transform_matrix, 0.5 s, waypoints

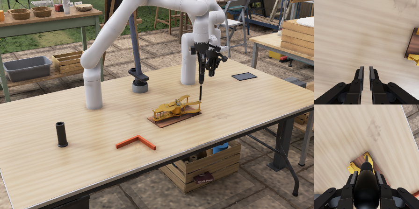R 452 120 262, 3 6 -100, 87 -50 0, 34. L 338 286 171, 0 0 -100, 20 -98 0, 11. Camera 1775 -952 876, -77 47 -44, 52 85 -1
right matrix: 0.501 0.865 0.027 0.452 0.863 -0.501 0.056 0.120 0.062 -0.005 -0.998 0.262; gripper: 0.034
left matrix: 0.980 0.198 0.003 0.338 0.198 -0.980 -0.004 0.286 0.002 0.005 -1.000 0.171; gripper: 0.011

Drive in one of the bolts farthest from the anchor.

right matrix: 0.501 0.865 0.027 0.452 0.863 -0.501 0.056 0.120 0.063 -0.005 -0.998 0.257; gripper: 0.024
left matrix: 0.980 0.198 0.003 0.338 0.198 -0.980 -0.004 0.286 0.002 0.004 -1.000 0.171
